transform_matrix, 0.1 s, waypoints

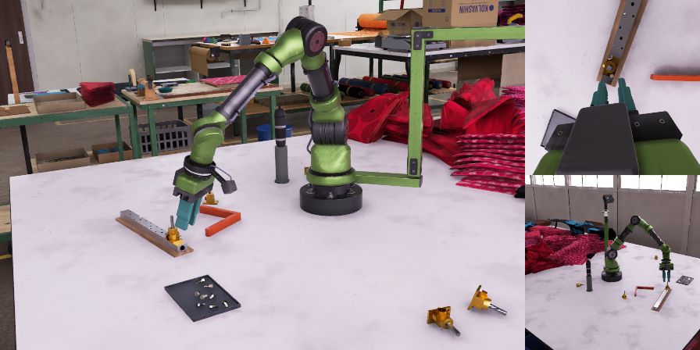R 381 -234 74, -1 -33 -94, -100 2 0, 22. Camera 1451 399 540, -89 -36 -29, -37 93 -4
matrix: -0.022 -1.000 -0.006 0.381 -0.944 0.022 -0.330 -0.234 0.330 -0.002 -0.944 0.074; gripper: 0.022

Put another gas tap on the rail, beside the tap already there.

matrix: -0.011 -1.000 -0.003 0.381 -0.946 0.011 -0.325 -0.234 0.325 -0.001 -0.946 0.074
